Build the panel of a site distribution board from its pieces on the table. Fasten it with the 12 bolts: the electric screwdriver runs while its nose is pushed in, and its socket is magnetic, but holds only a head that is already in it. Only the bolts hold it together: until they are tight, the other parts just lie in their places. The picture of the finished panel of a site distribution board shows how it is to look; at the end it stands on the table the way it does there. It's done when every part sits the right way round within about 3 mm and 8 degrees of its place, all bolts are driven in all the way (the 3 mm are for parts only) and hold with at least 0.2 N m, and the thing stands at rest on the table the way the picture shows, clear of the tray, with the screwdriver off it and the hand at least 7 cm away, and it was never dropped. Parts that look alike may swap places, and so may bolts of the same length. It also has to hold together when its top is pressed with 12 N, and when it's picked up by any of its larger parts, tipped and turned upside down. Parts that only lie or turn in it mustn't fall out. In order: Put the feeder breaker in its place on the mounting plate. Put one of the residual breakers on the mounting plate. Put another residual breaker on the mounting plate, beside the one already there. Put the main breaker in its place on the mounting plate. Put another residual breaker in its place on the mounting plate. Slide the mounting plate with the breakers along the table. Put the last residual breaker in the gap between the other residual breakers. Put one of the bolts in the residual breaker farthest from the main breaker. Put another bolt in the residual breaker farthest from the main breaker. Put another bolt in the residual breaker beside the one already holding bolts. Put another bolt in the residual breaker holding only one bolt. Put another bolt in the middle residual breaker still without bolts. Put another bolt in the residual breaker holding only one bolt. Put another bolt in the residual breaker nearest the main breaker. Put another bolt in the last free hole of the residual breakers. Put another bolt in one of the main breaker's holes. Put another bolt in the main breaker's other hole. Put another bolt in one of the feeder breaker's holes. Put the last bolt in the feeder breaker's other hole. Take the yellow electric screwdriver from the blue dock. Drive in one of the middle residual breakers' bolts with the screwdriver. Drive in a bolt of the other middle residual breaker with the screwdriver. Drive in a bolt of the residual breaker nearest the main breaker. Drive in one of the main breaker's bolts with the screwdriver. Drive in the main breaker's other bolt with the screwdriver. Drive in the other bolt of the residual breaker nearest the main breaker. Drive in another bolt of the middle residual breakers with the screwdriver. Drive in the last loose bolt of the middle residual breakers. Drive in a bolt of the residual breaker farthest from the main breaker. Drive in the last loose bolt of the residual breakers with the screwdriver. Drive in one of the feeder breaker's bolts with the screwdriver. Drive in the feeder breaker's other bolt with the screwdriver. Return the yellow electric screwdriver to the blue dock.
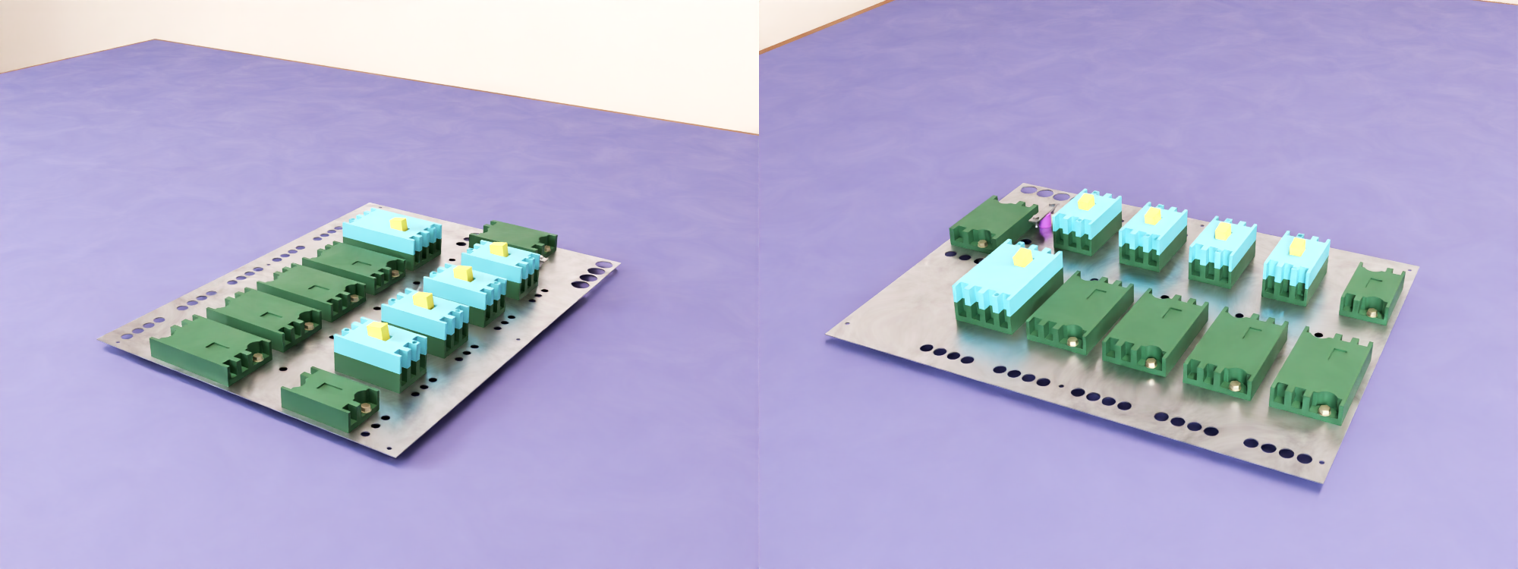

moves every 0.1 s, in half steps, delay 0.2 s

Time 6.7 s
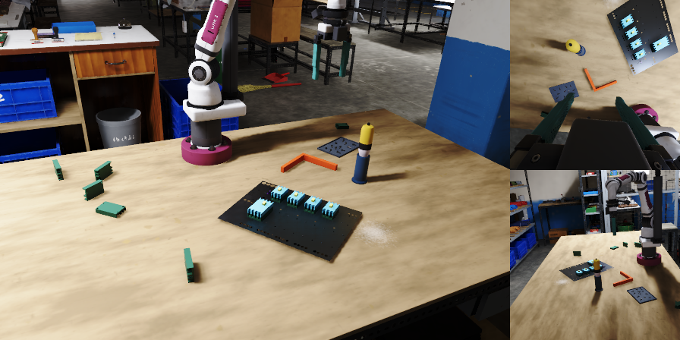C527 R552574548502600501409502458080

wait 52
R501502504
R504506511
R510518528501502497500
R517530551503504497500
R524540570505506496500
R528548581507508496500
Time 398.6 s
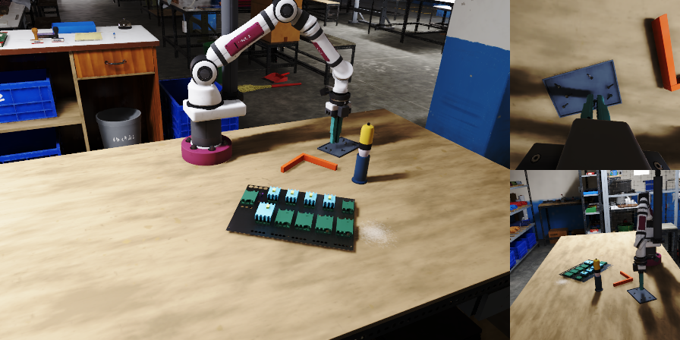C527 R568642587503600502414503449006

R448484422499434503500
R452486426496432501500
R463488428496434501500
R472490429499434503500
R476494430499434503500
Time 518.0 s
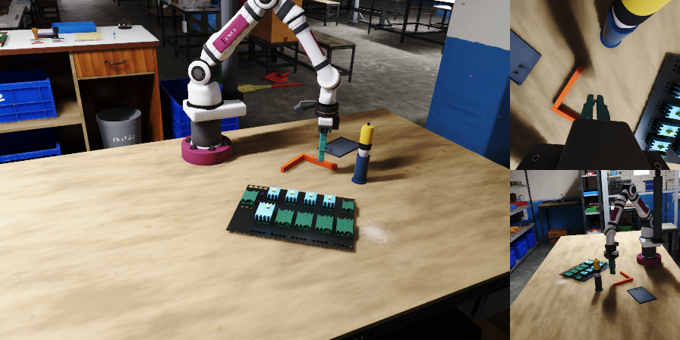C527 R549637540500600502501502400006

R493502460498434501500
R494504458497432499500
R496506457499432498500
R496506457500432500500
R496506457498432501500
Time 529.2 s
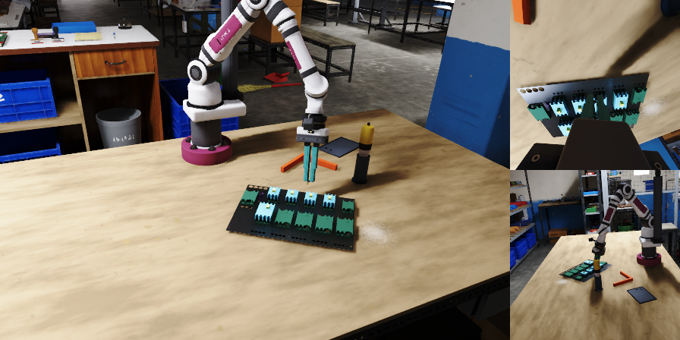C527 R533633504500598478589490455006

R444480477543540471500
R444488477543540471500
R444494477543540471500
R444496477543540471500
R442504479544538473500
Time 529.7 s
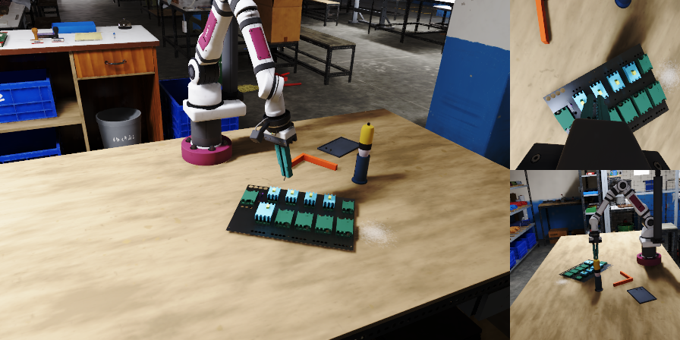C527 R518628498527595514562494422006

R442516479544536473500
R442528479542536473500
R445536481540534474500
R456538483533528478500
R468538487525520485500
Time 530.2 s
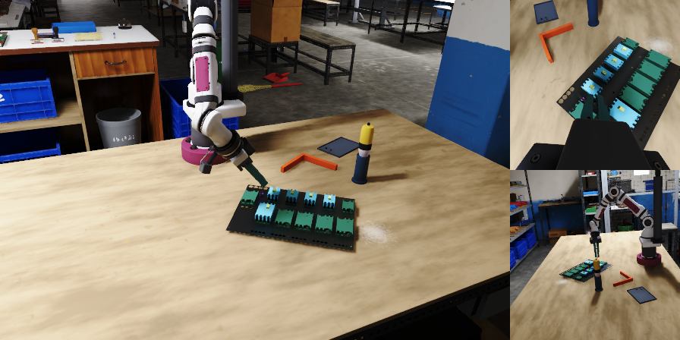C527 R503633492559573534533517407006

R481530494516510490500
R491518499507504496500
R497510499
R500504500
hold
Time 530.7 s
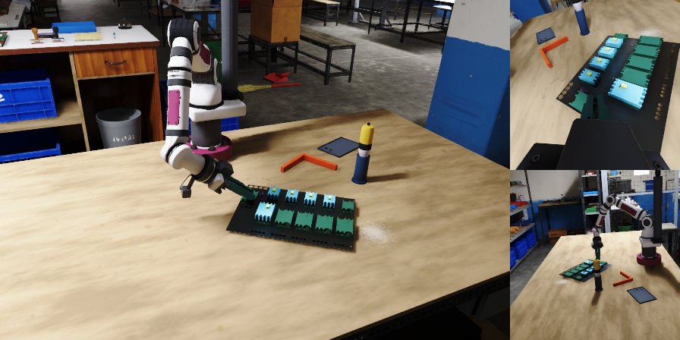C527 R498639490568563537526527407006

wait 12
R500502500
R500506500
R498512501
R498514501
R499512498
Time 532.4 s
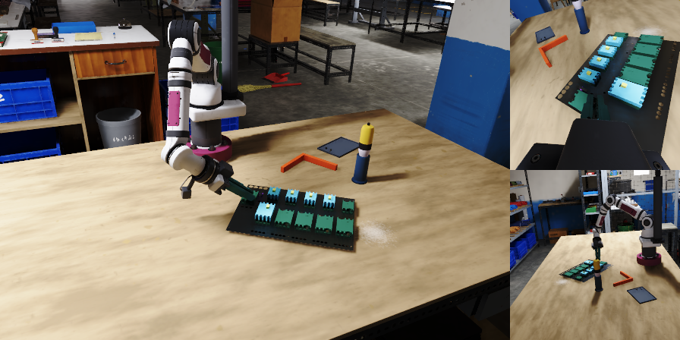C527 R498640490568563537526527407006

R499508498
hold
R498504501
hold
hold
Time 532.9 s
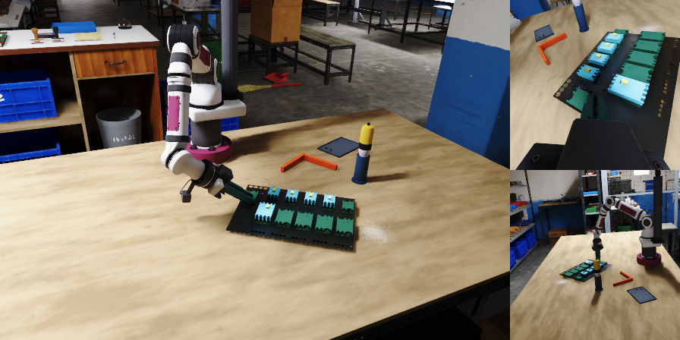C527 R498642490568563537526527407006

R500500500
hold
hold
hold
R500498500
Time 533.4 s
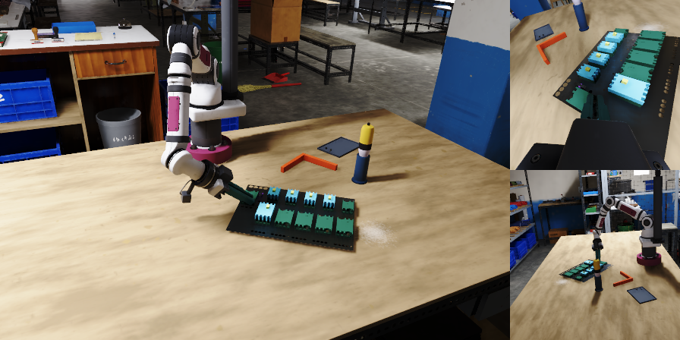C527 R498643490568563537526527407006

hold
R500498500500500500515
R500500500500500500504
hold
hold
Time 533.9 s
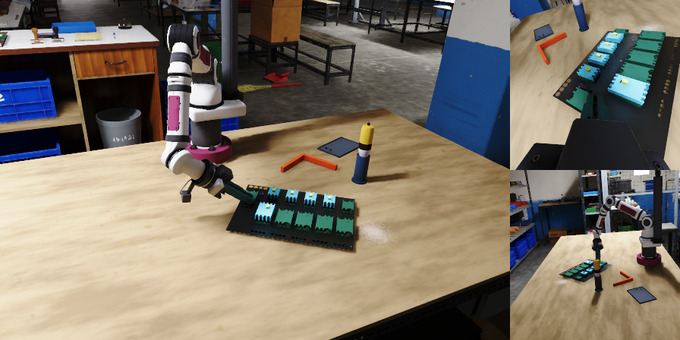C527 R498642490568563537526526407007

hold
hold
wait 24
R500498500
R500492500
R502486506503502503500
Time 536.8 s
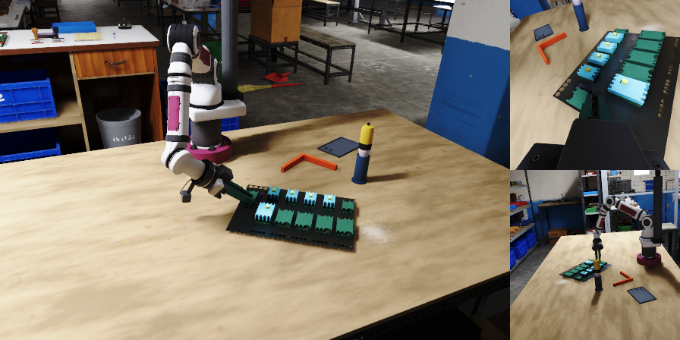C527 R498642490568563537526526407010

R510478516507504508500
R518472530514508516500
R532474552523514530500
R546478573531518540500
R554486585531522549500
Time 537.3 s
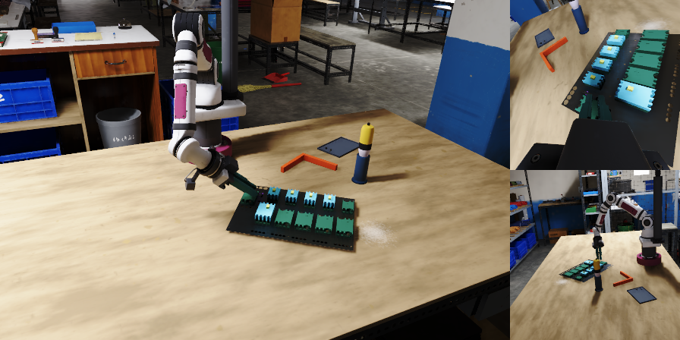C527 R503636499560570540512542410010

R558490590530524551500
R559492592524526553500
R560494591518528553500
R560498591512530549500
R561500593507530546500
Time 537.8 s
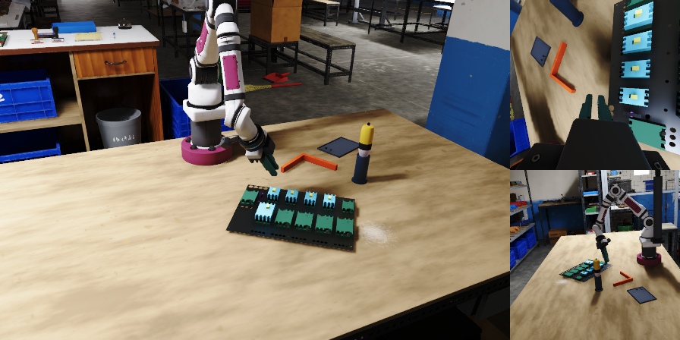C527 R518634520535582544471555422010

R561502593503532546500
R563504593498536543500
R563506593492538539500
R563506593488540534500
R561506593484544529500
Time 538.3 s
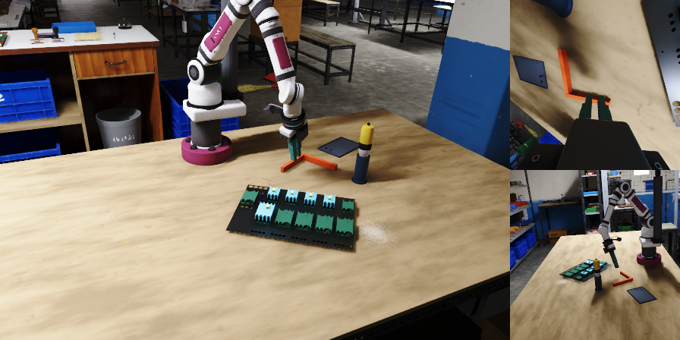C527 R537635548509594534425529440010

R561510593482548523500
R561512593481550519500
R562514591480552515500
R562518589480554509500
R558522584480552505500
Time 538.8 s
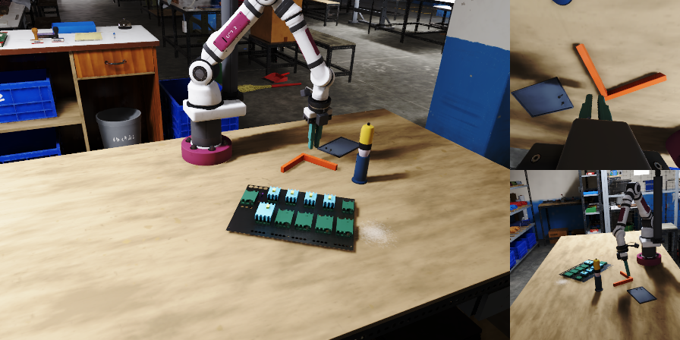C527 R552638570500599515404504473010

R548524574483546499500
R536522557487536498500
R522516535495522497500
R511510515499510496500
hold
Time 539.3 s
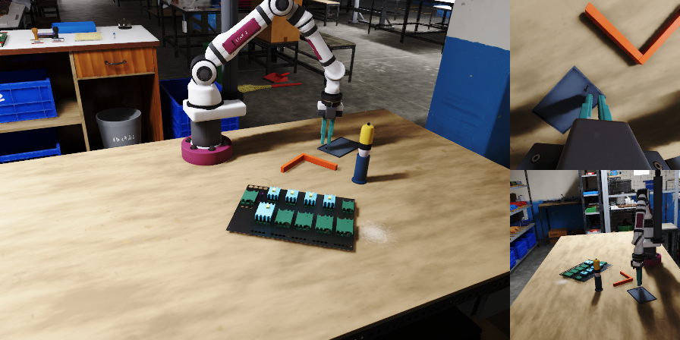C527 R563644586501600500400501509010

hold
hold
hold
hold
hold
hold
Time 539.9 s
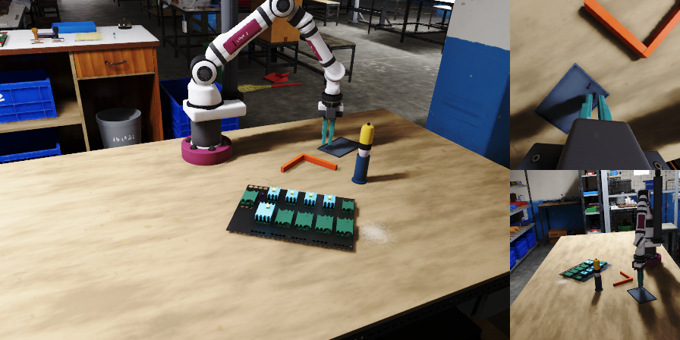C527 R563644587502600500401502510010

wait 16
R502502499508500499500
R502502499519500500500
R500502500534500499500
R500504500547502495500
R500510500540502495500
R500514500524500496500
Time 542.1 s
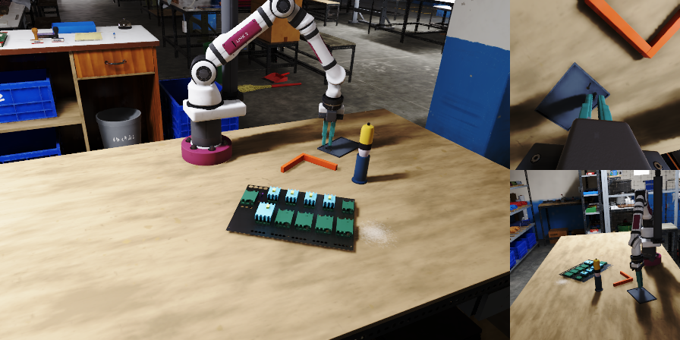C527 R563645587503598519401501511010

R499512503
R498508501
R500504500
hold
hold
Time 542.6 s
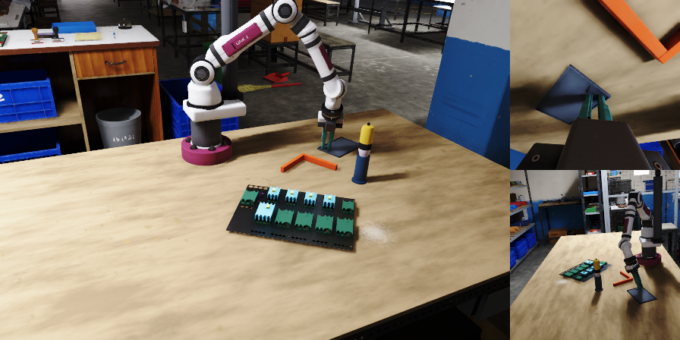C527 R563648586505594534401501511010

R500500500502500499500
hold
hold
hold
R500500500500500500490
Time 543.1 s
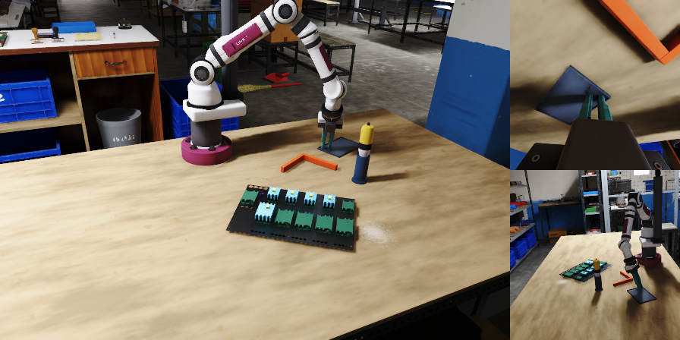C527 R563648586505594534401501511010

hold
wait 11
R500498500
R500494500
R499488496497494499500
R496480487496486493500
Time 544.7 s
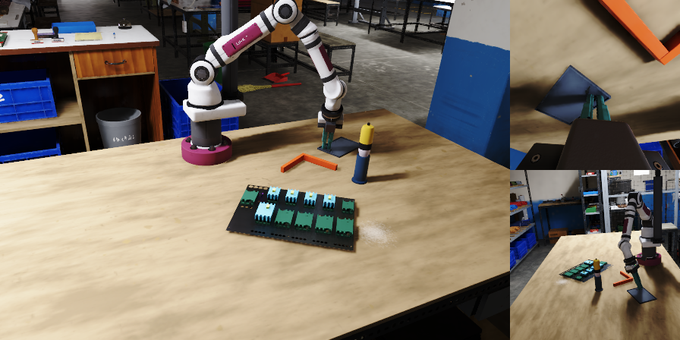C527 R563647586505594534401501511006

R493478473492472488500
R492478458487456481500
R489482449482446479500
R487484443480440477500
R488484439477436480500
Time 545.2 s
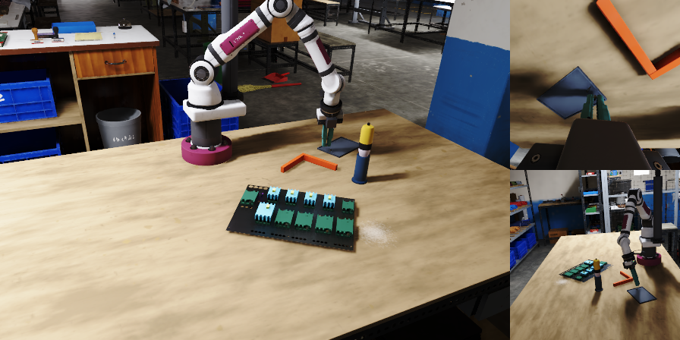C527 R562642580508595529402513485006

R488484439475434483500
R486488439474434486500
R487492437475432487500
R487494437474432492500
R487496437473434494500
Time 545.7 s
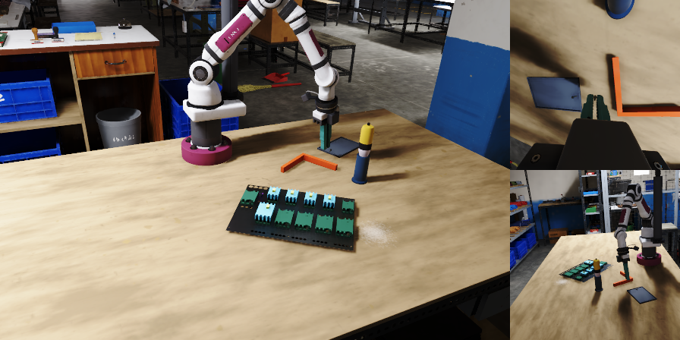C527 R558637563513598514437519425006

R485498437472434497500
R486496439473432501500
R488496439474432505500
R487496437473434509500
R487496437474434511500
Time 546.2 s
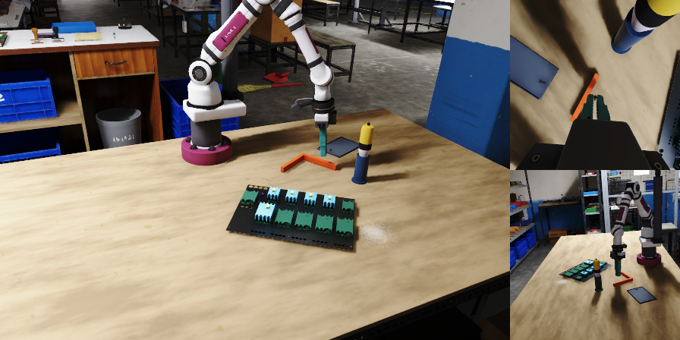C527 R553637547511599498495499400006

R487498437477432514500
R489502436479432518500
R489504436477434520500
R487506437480434522500
R489508436483434525500
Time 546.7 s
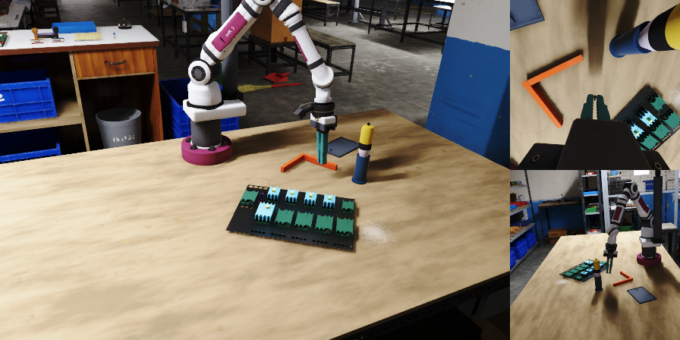C527 R549637530503598483556484419006

R490510438484436527500
R488510441484438529500
R488514447488444527500
R490518457493456522500
R494518470494472515500
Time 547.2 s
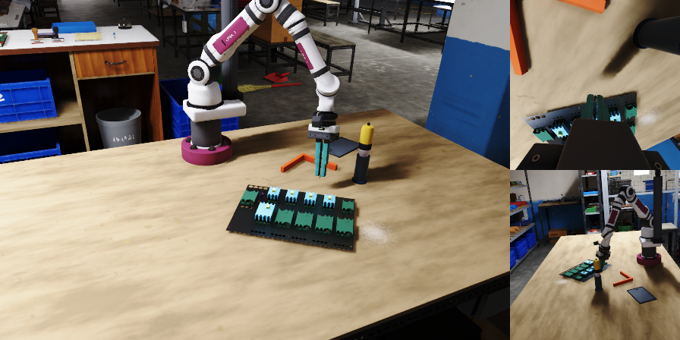C527 R545639515494595470592493461006

R496514482496486508500
R499508492
hold
hold
hold
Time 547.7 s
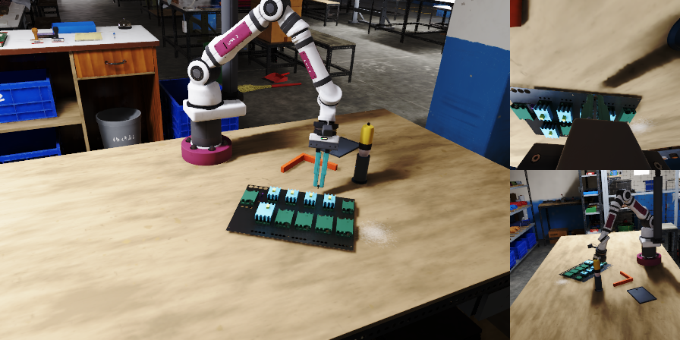C527 R544643509491594466598501478006

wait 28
R499502498
R498506494
R499510490
R497512486
R497512486
R499512490
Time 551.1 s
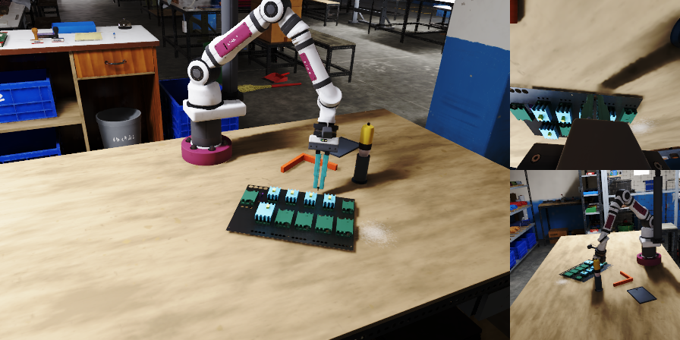C527 R544644507491594466598501478006

R501508496
R499504498
R500502500
hold
hold
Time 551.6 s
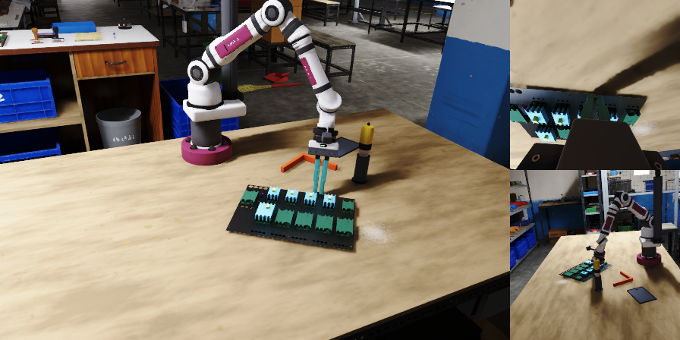C527 R544646506491594466598501478006

hold
R500500500500502500515
R500500500500502500504
R500500500500500500500
hold
hold
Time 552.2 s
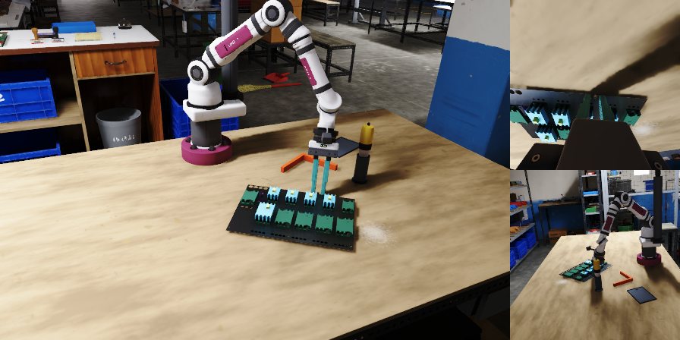C527 R544646506491594466597501478010

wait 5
R500500500498500501500
R501502504494500502500
R502504506491500503500
R503504509482500504500
R503504509478498503500
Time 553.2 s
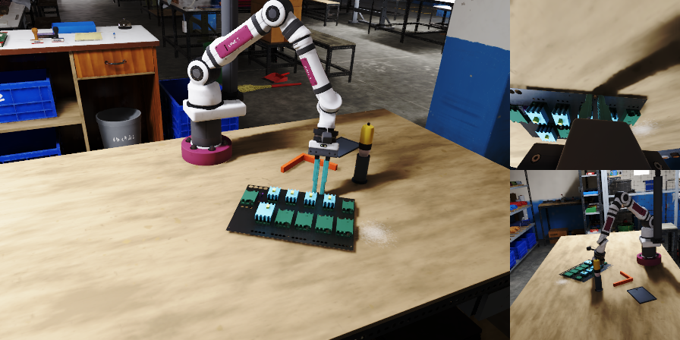C527 R544647506490593464597502478010

R502504506484498503500
R499502504490500501500
hold
R500500500
hold
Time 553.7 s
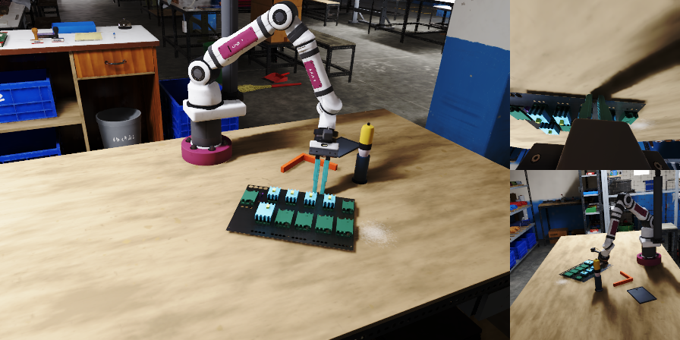C527 R544648508488586451598501478010

hold
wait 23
R500500500500500500490
hold
hold
hold
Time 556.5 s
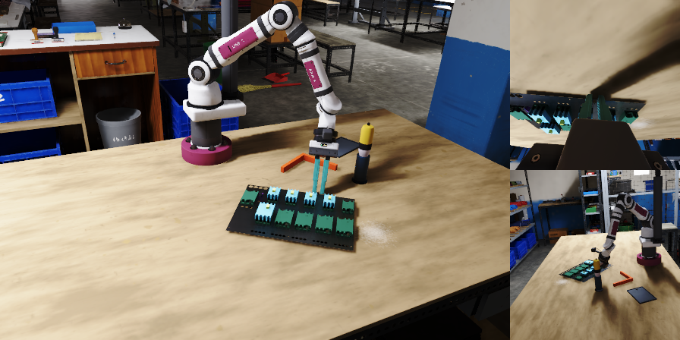C527 R544648508488586451598501478007

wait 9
R500496500
R499494503
R493488504505504503500
R483482506512508504500
R470480512523516505500
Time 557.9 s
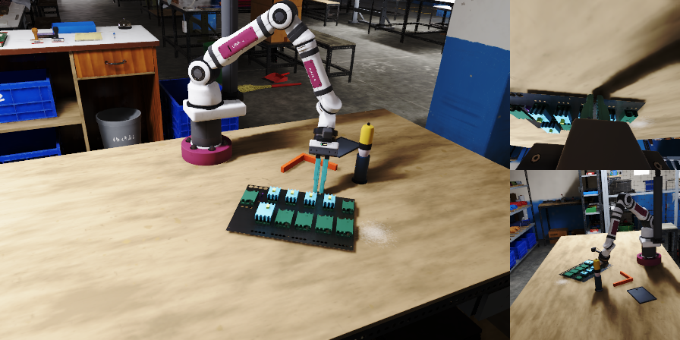C527 R544646508488587452597501477006

R460484520532524506500
R461488528541530503500
R470490536549532496500
R489490537551532489500
R507490533549530481500
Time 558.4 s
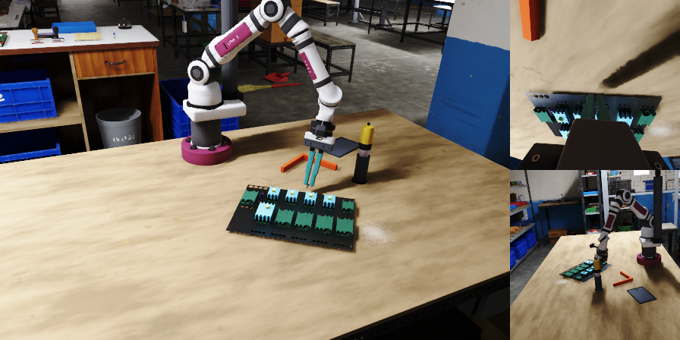C527 R535642513479596480591512461006

R527492525545528472500
R544492511541528465500
R557492493535528459500
R566492476528530452500
R567492454519530449500
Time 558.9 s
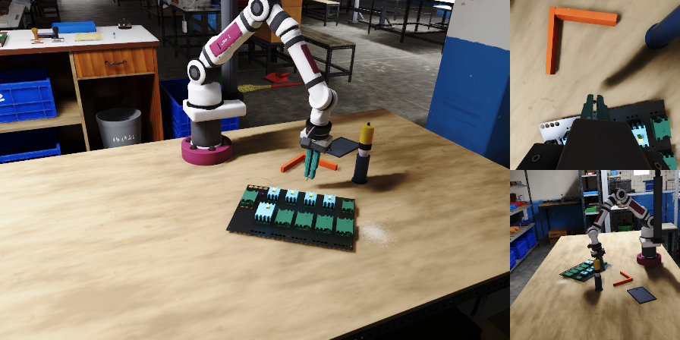C527 R541639519502597524581512443006

R566492438510530448500
R560494427504528450500
R552498421498528456500
R536504431495524466500
R523510450494518477500
